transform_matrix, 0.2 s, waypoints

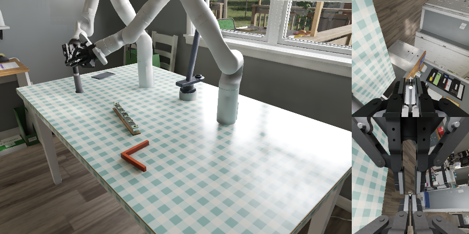R 536 -283 1011, 62 69 -38, 53 1 85, 2. L 527 -239 1016, 69 -59 -41, 53 2 85, 15. Camera 981 1032 1339, -59 -68 -44, -76 65 -1
right matrix: -0.587 0.525 0.616 0.536 0.727 0.005 0.687 -0.283 0.357 0.851 -0.385 1.011; gripper: 0.002
left matrix: 0.495 0.525 0.692 0.527 0.804 0.023 -0.594 -0.239 -0.328 0.851 -0.411 1.016; gripper: 0.015

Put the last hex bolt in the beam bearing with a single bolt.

right matrix: -0.587 0.525 0.616 0.536 0.727 0.005 0.687 -0.283 0.358 0.851 -0.385 1.011; gripper: 0.000
left matrix: 0.493 0.529 0.690 0.527 0.803 0.029 -0.596 -0.239 -0.335 0.848 -0.411 1.016; gripper: 0.000
